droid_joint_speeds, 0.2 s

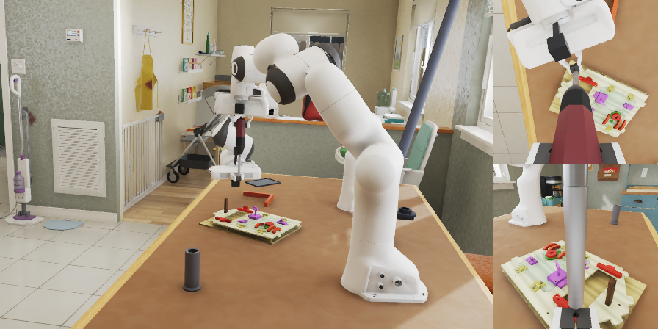R joints -24 39 22 119 58 84 28, 520 -184 128, -34 94 -10, 94 34 0, 2. L joints 11 38 54 78 -31 78 -25, 516 -172 343, 0 -2 -100, -100 0 0, 34. Camera 208 1623 590, 15 -96 -22, -99 -16 4

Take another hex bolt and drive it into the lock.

[0.00, 0.00, 0.00, 0.00, 0.00, 0.00, 0.00, 1.00, 0.00, 0.01, -0.01, 0.02, 0.00, -0.02, 0.00, 1.00]
